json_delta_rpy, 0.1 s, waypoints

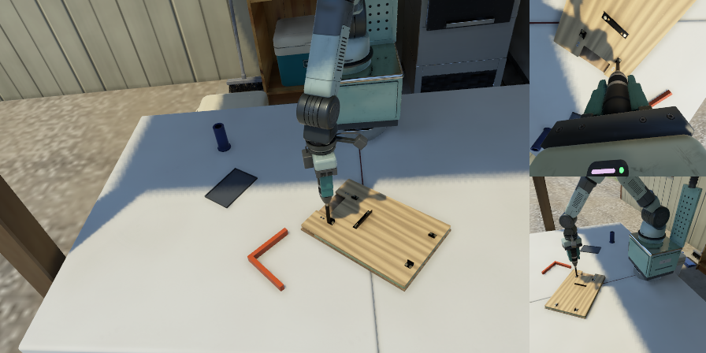R 453 -99 918, 0 0 -100, 99 17 0, 36. Camera 1205 -51 1654, -72 -19 -67, -10 98 -16

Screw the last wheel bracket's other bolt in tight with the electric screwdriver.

{"arm": {"position": {"x": 0.0, "y": 0.0, "z": 0.5}, "rotation": {"roll": -0.1, "pitch": 0.1, "yaw": 0.6}, "grip": 0.00}}
